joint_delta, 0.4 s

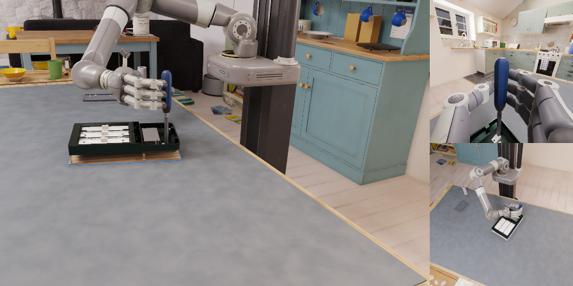R joints 19 70 47 88 5 95 -67, 475 351 196, -63 78 -3, 78 63 0, 21, tips 0 -24 176, 30 20 178, 0 20 178, -30 20 177. Torso joints 704. Base. Camera 809 1403 490, -40 -84 -37, -91 41 5

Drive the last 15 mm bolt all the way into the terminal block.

R501496501503502498502485t500519493i500490497m500487495r500489496 B500500500
